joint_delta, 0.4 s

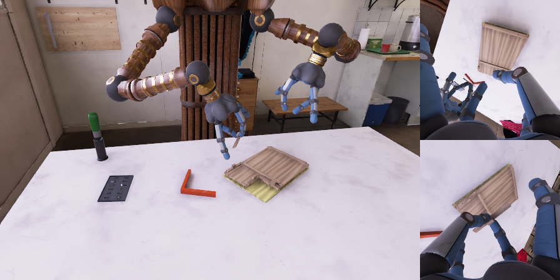R joints 46 55 -79 109 76 -82 7, 635 -27 183, 1 54 -84, 65 63 42, 3, tips 0 -11 178, 115 0 177, 0 12 178, -116 0 177. L joints 58 73 -80 114 91 -89 -35, 619 190 268, 0 -35 -94, -1 94 -35, 26, tips 0 23 179, 146 0 157, 0 -23 179, -146 0 158. Torso joints 336. Base. Camera 1467 -302 629, -86 17 -48, 19 98 1

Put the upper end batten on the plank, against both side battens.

R445517503466444439849497t500507495i500500500m500489494r499500500 L523588476532477418516499t500500500i500500500m500500500r500500501 B500500500
